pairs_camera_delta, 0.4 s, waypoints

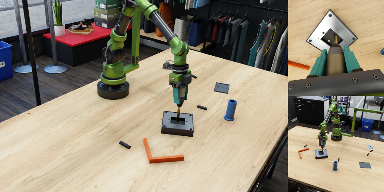R 156 12 1254, 6 92 39, 69 -32 65, 39. Camera 732, 5 -88 -48

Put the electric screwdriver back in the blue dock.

position x=+11 y=-35 z=-18 rotation rx=+0.1 ry=-1.0 rz=-0.1 grip=-10
